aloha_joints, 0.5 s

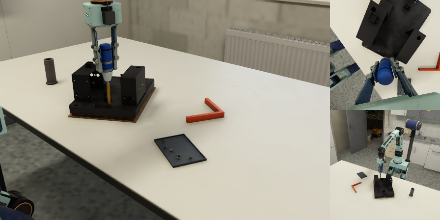R joints -2 13 -19 113 5 55 -96, 433 -102 187, 0 0 -100, 97 -22 0, 36. Torso joints 285. Base. Camera -203 -953 514, 66 62 -42, 69 -73 0
[-0.041, 0.234, -0.327, 1.973, 0.095, 0.953, -1.680, 0.26, 0.285, 0.000, 0.000, 0.000]

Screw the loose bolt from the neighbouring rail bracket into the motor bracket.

[0.029, 0.225, -0.246, 1.976, 0.067, 0.953, -2.444, 0.00, 0.283, 0.000, 0.000, 0.000]
